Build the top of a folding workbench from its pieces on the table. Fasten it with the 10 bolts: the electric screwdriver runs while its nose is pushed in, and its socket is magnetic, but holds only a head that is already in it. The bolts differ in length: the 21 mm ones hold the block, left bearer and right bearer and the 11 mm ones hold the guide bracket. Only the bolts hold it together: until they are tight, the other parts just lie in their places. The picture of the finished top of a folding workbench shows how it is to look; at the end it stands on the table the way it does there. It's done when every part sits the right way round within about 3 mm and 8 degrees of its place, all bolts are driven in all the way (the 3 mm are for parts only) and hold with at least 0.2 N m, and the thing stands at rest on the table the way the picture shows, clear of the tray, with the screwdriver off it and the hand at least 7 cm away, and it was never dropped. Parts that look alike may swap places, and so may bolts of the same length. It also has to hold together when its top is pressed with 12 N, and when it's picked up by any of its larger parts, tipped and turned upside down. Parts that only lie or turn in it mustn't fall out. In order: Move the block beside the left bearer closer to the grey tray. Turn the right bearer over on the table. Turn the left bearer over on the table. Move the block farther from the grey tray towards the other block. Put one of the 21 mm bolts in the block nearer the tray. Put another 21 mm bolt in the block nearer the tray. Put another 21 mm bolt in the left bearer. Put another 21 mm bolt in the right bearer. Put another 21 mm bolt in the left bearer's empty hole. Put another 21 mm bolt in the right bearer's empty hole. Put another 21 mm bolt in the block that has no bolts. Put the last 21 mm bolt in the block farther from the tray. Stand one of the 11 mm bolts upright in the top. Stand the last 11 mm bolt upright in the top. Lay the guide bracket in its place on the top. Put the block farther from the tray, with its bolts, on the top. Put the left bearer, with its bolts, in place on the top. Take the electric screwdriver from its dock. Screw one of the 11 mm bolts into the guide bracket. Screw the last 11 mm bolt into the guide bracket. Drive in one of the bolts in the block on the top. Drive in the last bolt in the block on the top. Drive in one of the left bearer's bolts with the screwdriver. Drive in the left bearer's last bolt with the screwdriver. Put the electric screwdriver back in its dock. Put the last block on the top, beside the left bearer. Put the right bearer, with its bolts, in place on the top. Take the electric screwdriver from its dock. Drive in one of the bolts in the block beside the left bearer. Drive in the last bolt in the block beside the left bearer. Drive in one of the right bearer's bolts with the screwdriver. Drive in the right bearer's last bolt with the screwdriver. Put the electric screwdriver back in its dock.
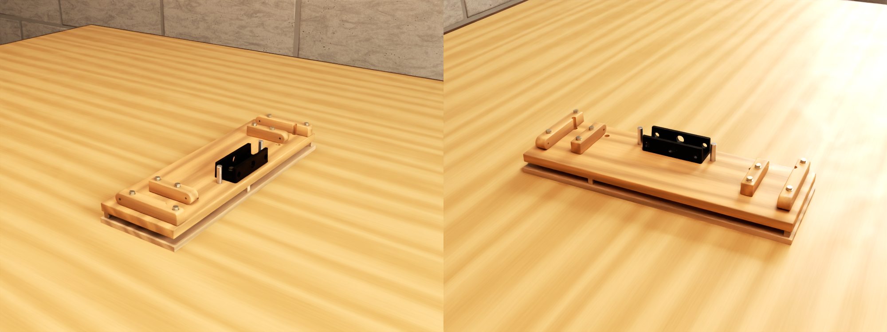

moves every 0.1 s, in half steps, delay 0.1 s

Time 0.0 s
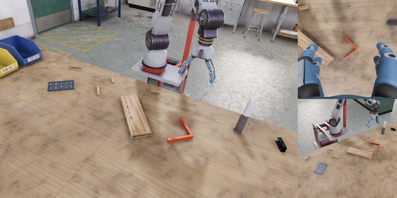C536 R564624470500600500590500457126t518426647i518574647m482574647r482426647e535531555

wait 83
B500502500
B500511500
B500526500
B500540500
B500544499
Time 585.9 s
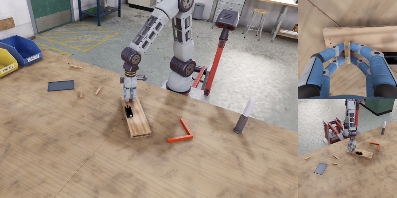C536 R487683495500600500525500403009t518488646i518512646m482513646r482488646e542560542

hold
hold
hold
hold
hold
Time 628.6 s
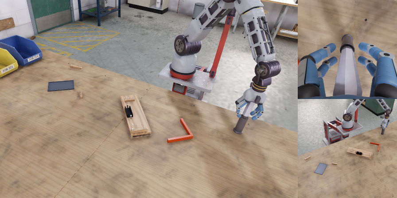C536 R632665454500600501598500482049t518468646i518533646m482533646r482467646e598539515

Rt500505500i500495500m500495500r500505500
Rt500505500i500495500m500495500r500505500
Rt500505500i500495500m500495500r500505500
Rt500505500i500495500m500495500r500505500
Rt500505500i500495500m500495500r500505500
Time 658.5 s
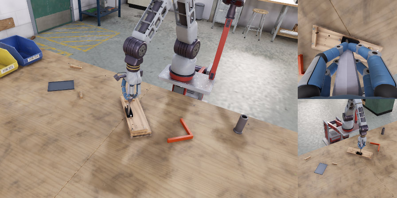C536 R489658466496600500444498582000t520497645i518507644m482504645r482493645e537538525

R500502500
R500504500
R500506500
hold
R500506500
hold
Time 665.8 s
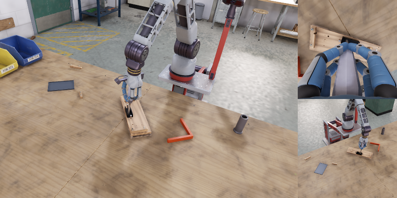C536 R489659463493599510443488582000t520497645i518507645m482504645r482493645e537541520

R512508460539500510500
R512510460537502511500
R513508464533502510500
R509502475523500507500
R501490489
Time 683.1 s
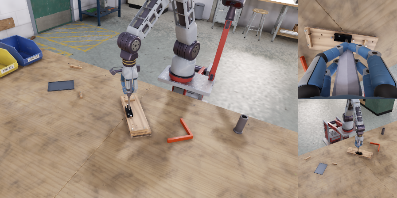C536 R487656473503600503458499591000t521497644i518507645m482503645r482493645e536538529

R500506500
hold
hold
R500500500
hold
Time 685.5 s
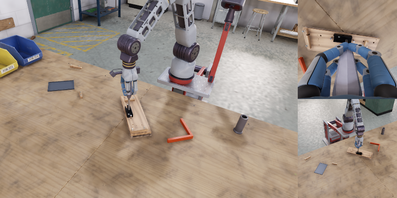C536 R487658474503600503458499591000t521497644i518507645m482503645r482493645e536541529

hold
hold
hold
R500506500
hold
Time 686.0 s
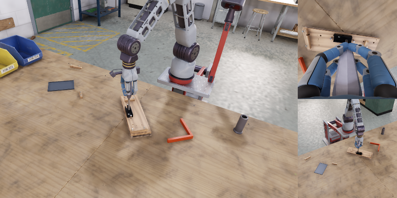C536 R487659474504600503458499591000t521497644i518507645m482503645r482493645e536541529

hold
R500506500
hold
R500508500
hold
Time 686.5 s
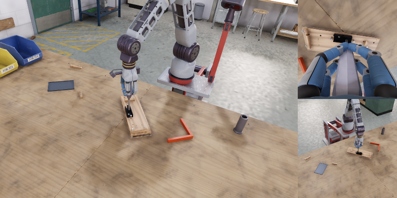C536 R487659474504600503458499591000t521497644i518507645m482503645r482493645e536541529

R500506500
hold
R500506500
hold
hold
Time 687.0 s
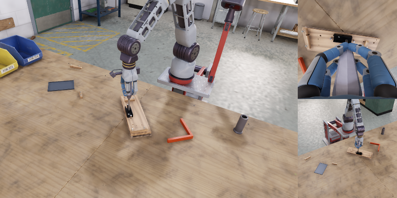C536 R487659474504600503458499591000t521497644i518507645m482503645r482493645e536541529

R500506500
hold
R500508500
hold
R500506500
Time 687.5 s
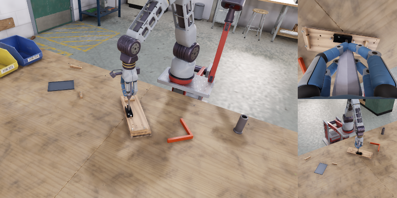C536 R487659474504600503458499591000t521497644i518507645m482503645r482493645e535541529

hold
R500506500
hold
hold
R500508500
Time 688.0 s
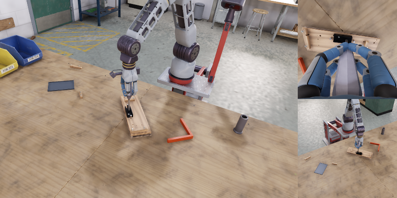C536 R487659474504600503458499591000t521497644i518507645m482503645r482493645e535541529

hold
R500506500
hold
R500506500
hold
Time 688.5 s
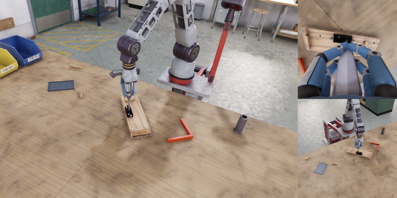C536 R487660474504600503458499591000t521497644i518507645m482503645r482493645e535541529

R500508500
hold
R500506500
hold
R500506500
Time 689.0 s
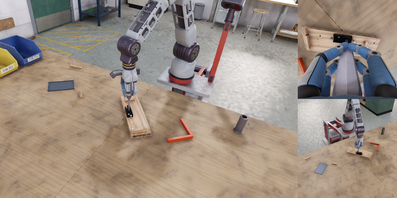C536 R487660474504600503458499591000t521497644i518507645m482503645r482493645e535541529

R500508500
hold
hold
hold
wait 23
R496504495503500498500
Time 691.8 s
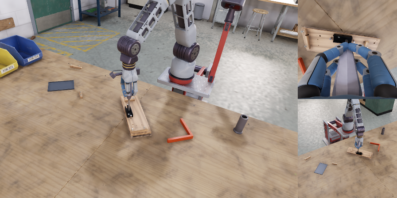C536 R487660474504600503458499591000t521497644i518507645m482503645r482493645e535541529

R491500492507500492500
R485500484514500486500
R480502478521500481500
R473506473524500476500
R470508472526500475500
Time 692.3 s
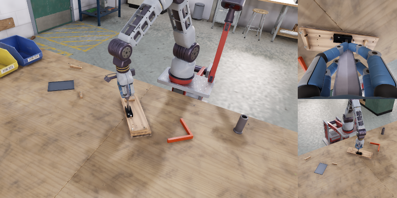C536 R484660470515598515458493590000t521497644i518507645m482503645r482493645e529547522

R470512472527500473500
R473514473526500475500
R480506478521500481500
R489496486511500488500
R502480499502500499500
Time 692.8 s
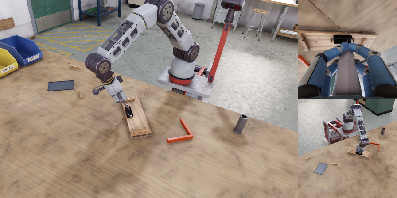C536 R478661464535587534455483588000t521497644i518507645m482503645r482493645e514565507

R510470510492500506500
R511470514489496509500
R507480515491490507500
R507482522488480507500
R513476533483470508500
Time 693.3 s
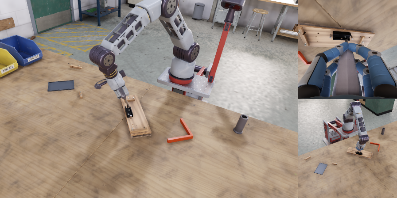C536 R479656467529591530451487586000t521497644i518507645m482503645r482493645e518560510

R516472546478460507500
R516470556473452508500
R515470564472450510500
R515476567475450510500
R517480566476450511500
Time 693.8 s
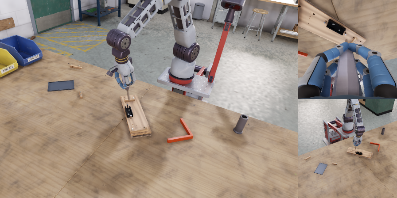C536 R483650480512598517422498563000t521497644i518507645m482503645r482493645e531544527

R514484563479450512500
R509488554482458509500
R504494543485466507500
R502498529491478505500
R500502516494490502500
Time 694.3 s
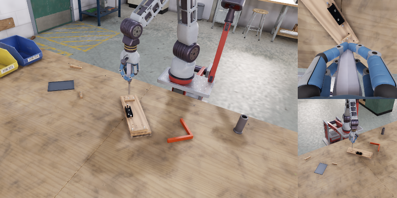C536 R485647494499600502404499529000t521497644i518507645m482503645r482493645e545534545

R499502506498496501500
hold
hold
hold
hold
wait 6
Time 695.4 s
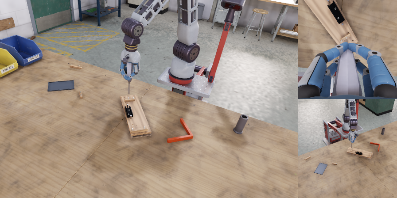C536 R485648495498600501404498526000t521497644i518507645m482503645r482493645e546533546

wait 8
R499500498
R500506497
R500514497
R502520499
R502520499
R500516500
